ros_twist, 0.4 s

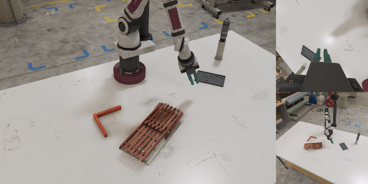R 293 195 89, -1 42 -91, -43 -82 -38, 11. Camera 1057 -483 827, -69 35 -63, 45 89 0

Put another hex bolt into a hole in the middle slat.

twist: {linear: {x: -0.084, y: 0.177, z: -0.039}, angular: {x: -0.55, y: -0.20, z: 0.72}}
gripper: {position: 0.011}
